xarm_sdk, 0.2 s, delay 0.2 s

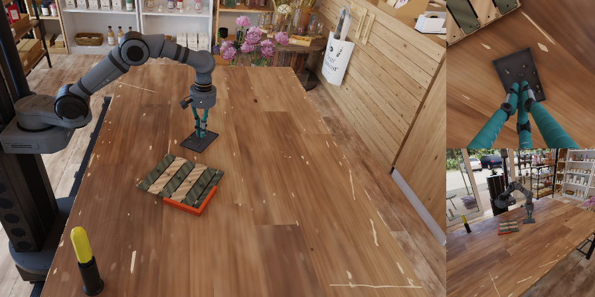R 651 31 35, -1 0 -100, -99 15 1, 9. Base. Camera 624 -1090 802, 9 80 -60, 100 -6 6
arm.set_servo_cartesian([651.1, 30.6, 35.4, 179.6, -0.1, -98.8])
arm.set_gripper_position(62)
base.move(0.0, 0.0, 0.0)

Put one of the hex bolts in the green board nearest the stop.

arm.set_servo_cartesian([651.3, 29.9, 37.4, 179.6, -0.1, -98.9])
arm.set_gripper_position(53)
